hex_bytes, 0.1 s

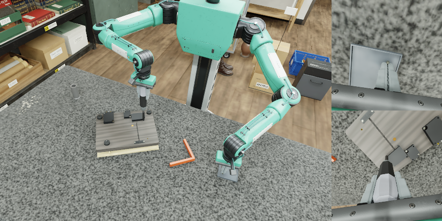R -67 757 885, 0 100 0, -95 0 32, 32. L 337 975 610, 1 100 3, -97 0 26, 1. Base. Camera 1751, 4 69 72, 100 -6 0

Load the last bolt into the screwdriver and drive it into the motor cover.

8067FF7DB800800800CC8800800800800800800FFF800800800
